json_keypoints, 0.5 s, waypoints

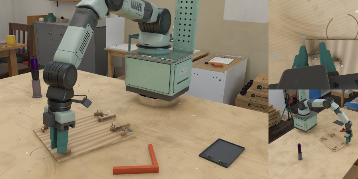R 622 15 45, 10 -2 -99, -14 -99 0, 26. Camera 1094 613 485, -78 -53 -33, -57 82 2
{"arm": {"points": [609.3, 17.0, 164.8, 625.2, 38.0, 45.4, 618.5, -7.8, 45.5]}}

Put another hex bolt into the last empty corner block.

{"arm": {"points": [547.7, 95.3, 205.7, 554.4, 118.9, 86.4, 565.4, 79.4, 86.3]}}
